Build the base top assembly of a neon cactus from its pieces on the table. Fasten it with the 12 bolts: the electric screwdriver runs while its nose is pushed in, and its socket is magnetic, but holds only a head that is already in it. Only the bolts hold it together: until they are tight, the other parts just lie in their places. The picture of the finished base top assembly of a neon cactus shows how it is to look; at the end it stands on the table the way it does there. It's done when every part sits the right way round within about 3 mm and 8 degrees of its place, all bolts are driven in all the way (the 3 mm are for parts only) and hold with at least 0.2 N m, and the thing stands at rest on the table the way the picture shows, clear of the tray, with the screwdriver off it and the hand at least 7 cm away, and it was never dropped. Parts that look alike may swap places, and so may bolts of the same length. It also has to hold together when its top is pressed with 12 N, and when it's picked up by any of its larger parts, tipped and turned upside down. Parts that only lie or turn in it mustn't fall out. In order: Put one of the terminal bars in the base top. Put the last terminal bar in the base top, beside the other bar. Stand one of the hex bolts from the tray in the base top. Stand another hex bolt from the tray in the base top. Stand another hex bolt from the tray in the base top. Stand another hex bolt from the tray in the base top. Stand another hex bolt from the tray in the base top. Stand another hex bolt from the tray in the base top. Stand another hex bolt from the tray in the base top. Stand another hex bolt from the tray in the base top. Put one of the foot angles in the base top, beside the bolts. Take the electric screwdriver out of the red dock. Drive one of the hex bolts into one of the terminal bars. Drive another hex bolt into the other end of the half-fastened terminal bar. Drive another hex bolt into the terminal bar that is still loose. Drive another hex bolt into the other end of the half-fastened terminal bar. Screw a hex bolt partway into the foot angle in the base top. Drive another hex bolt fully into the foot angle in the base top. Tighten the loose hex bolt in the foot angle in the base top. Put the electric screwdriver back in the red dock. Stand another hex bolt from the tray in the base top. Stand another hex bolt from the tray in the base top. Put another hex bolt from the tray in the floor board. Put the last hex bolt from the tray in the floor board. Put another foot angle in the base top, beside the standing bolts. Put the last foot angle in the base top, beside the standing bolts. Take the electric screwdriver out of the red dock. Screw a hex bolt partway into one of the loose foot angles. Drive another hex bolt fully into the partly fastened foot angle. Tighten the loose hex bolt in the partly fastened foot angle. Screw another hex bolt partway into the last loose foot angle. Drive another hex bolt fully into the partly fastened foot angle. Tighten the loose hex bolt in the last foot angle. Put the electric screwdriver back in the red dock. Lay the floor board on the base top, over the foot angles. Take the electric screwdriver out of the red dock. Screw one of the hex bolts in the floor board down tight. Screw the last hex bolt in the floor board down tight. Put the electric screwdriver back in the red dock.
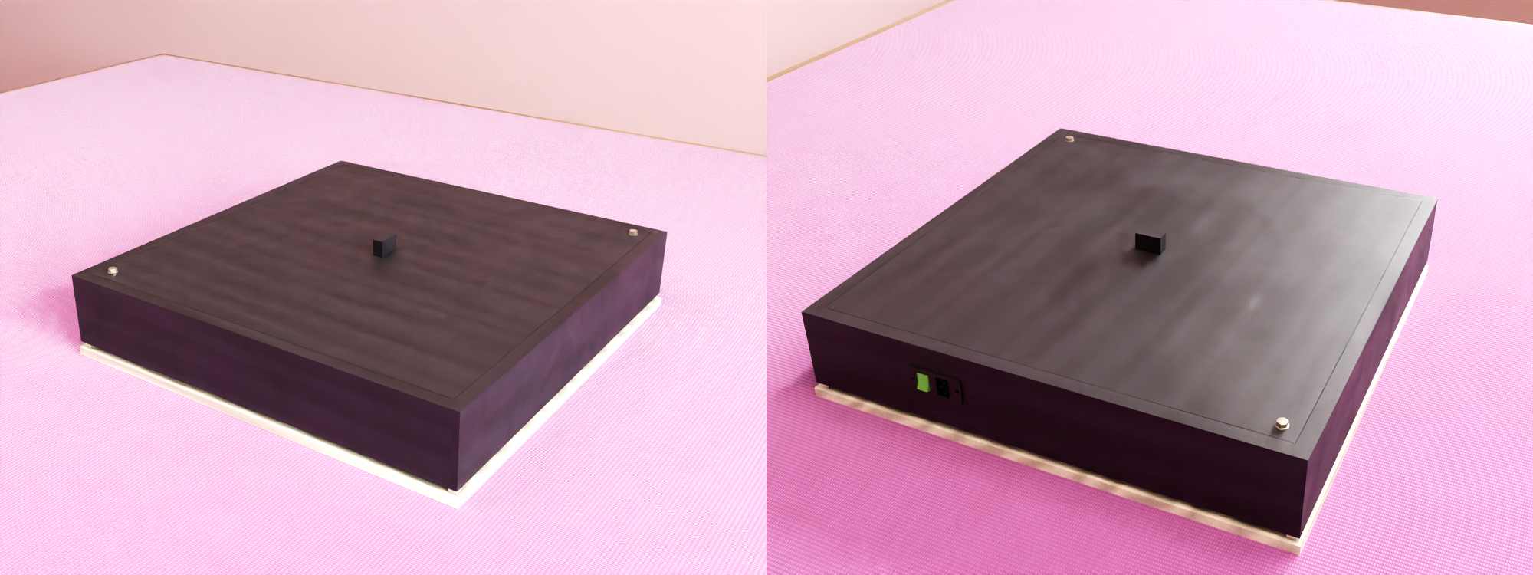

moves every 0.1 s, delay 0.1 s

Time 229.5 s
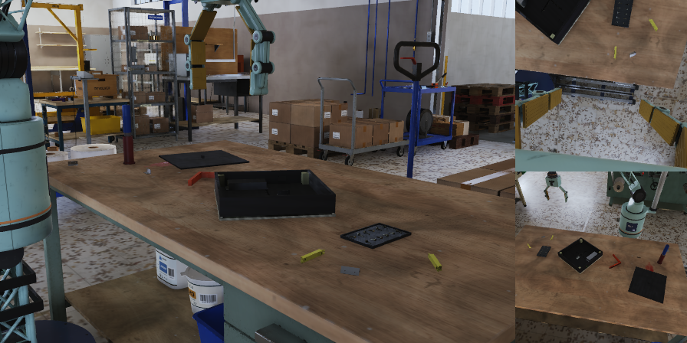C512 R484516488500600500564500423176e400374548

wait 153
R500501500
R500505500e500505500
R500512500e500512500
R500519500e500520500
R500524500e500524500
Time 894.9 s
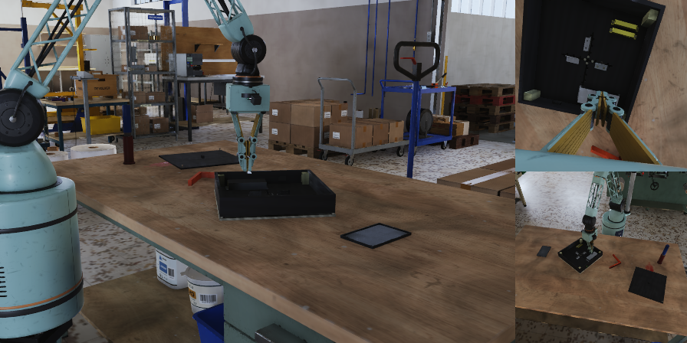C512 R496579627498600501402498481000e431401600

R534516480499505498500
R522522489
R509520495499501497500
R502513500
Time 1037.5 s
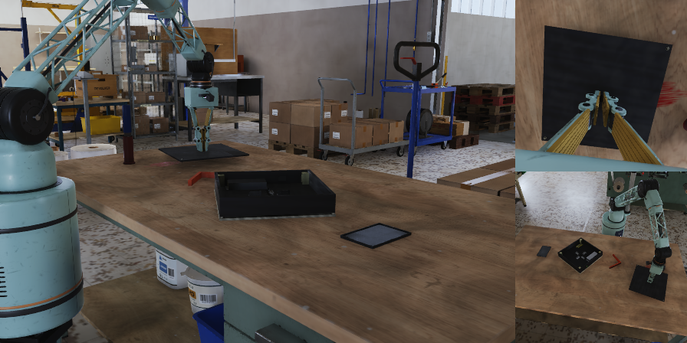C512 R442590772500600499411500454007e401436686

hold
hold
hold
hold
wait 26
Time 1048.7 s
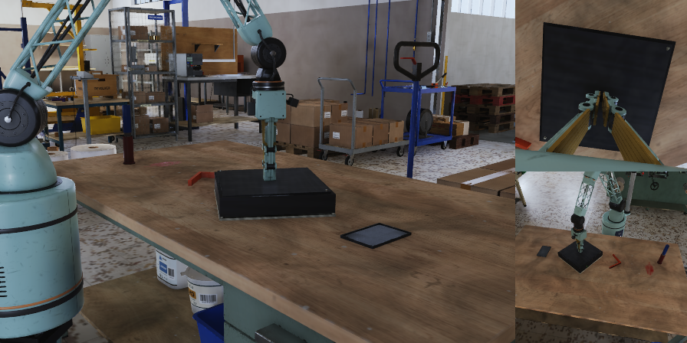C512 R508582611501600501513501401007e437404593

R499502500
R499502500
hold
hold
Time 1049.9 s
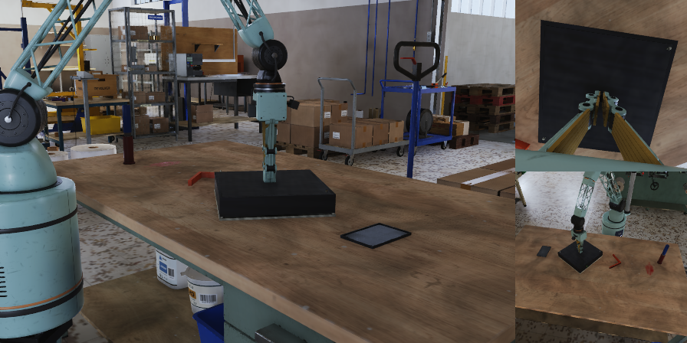C512 R508583612501600501513500401007e438404594

R500501500
hold
hold
hold
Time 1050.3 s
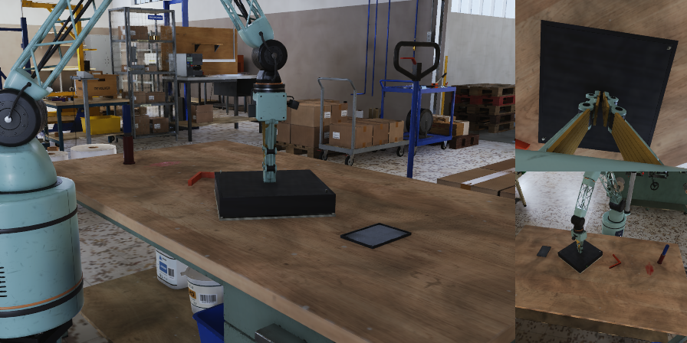C512 R508583612501600501513501401007e438404594

hold
R500502500500500501515
R500502500500500501513
hold
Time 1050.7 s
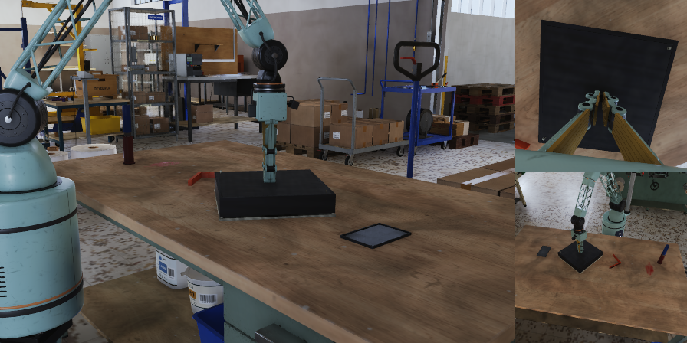C512 R508583612500600501513501401021e438404594

hold
hold
hold
hold
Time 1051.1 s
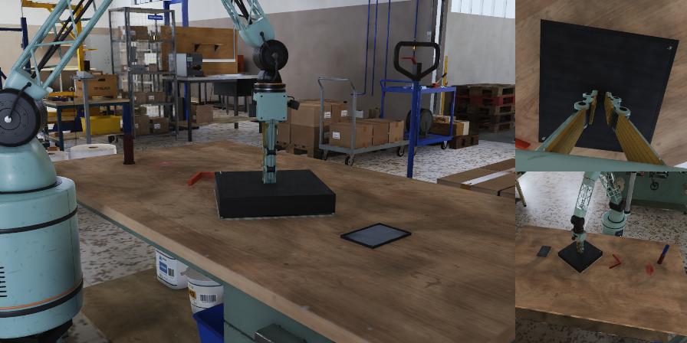C512 R508583612500600501513501401020e439405594

hold
hold
hold
hold
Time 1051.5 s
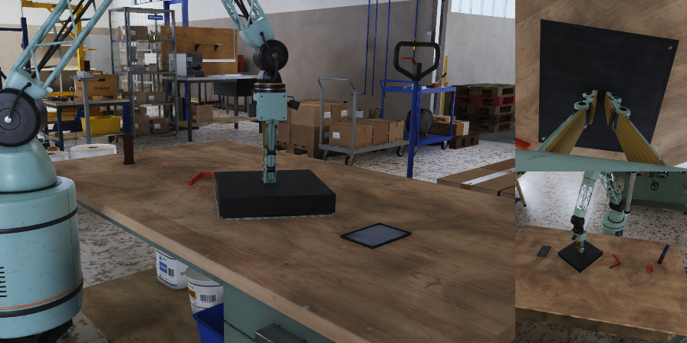C512 R508583612500600501513501401020e439405594

hold
hold
hold
hold
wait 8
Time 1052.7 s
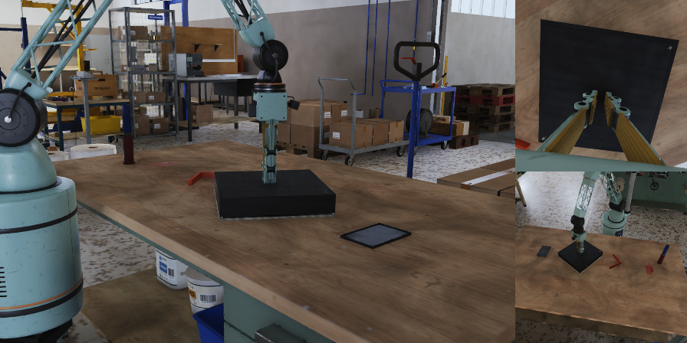C512 R508583612500600501513501401020e439405594

hold
hold
hold
hold
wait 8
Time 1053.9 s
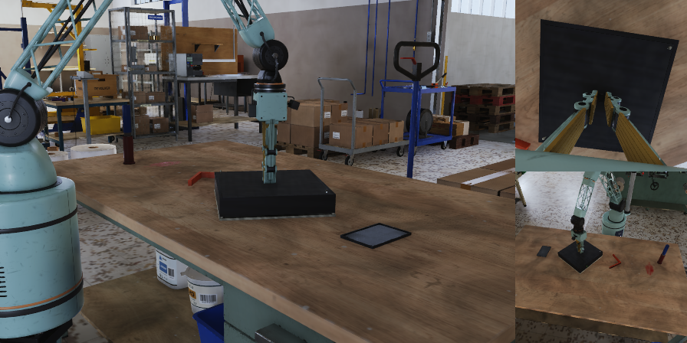C512 R508583612500600501513501401020e439405594

hold
hold
hold
hold
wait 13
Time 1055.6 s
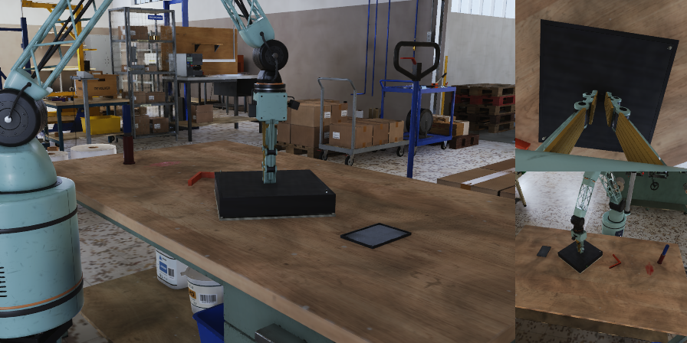C512 R508583612500600501513501401020e439405594

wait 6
R500500500
R500495500
R500488500
R497481503
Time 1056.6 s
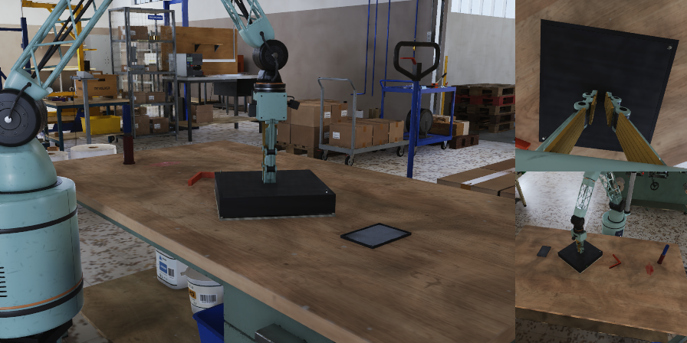C512 R507582612500600501513501401020e437403593

R491479509500500500532
R480481521
R470484530
R464486537
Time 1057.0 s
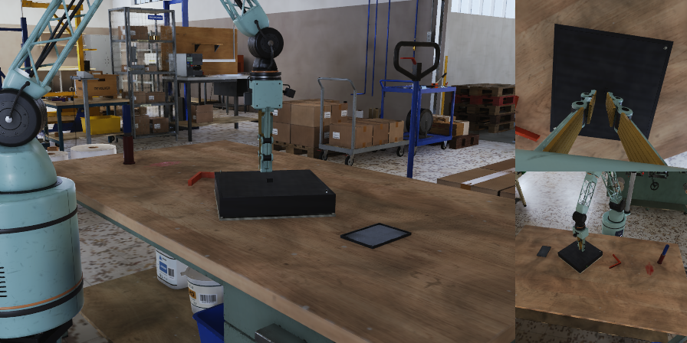C512 R501573618501600501513501401041e427397596

R462487538
R461488539
R462488539
R463488539
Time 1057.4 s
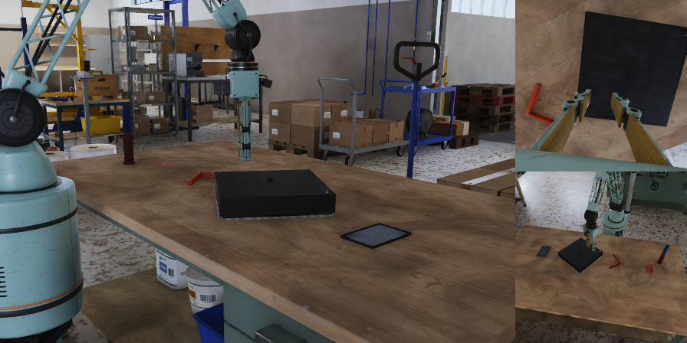C512 R485568634502600500513499401052e413392603

R464488538
R462487538
R461487538
R462486538
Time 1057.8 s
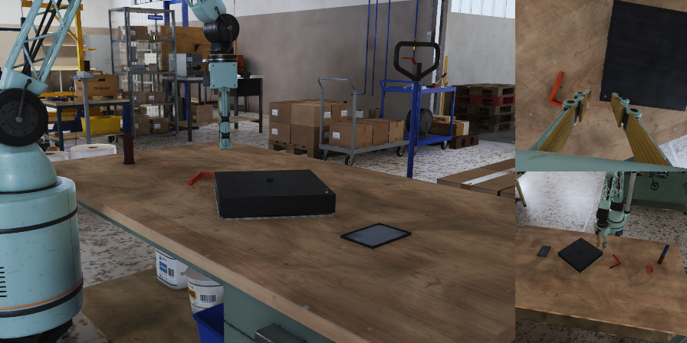C512 R469562651502600499513499401052e401388609

R463487538
R464487538
R464487538
R462487539
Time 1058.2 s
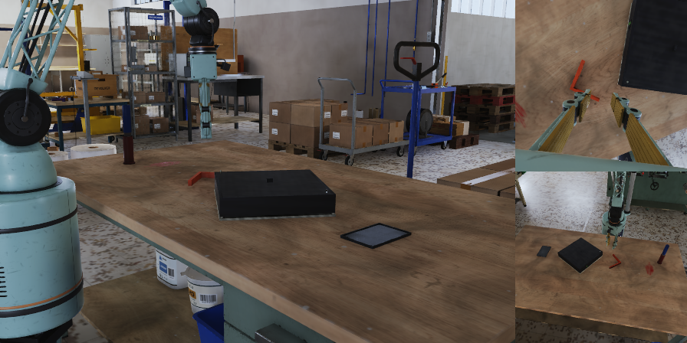C512 R453556667503600499513499401052e390386613

R460486540
R460486539
R462487538
R463488539
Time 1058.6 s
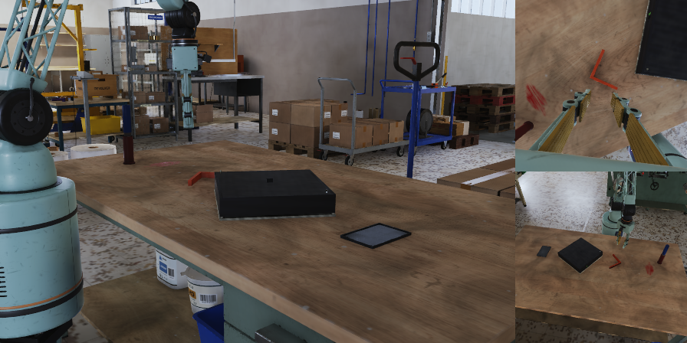C512 R436550683503600499513499401052e381384617

R463488540501500503500
R462489540
R463489540
R463488539
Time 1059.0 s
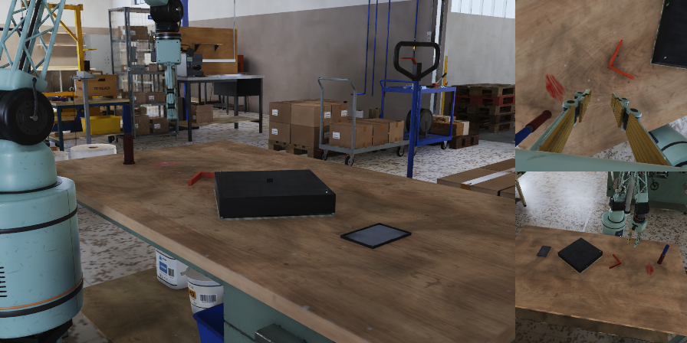C512 R420545700502600499513498401052e374385623

R464487539
R464488538
R463489538
R462490538
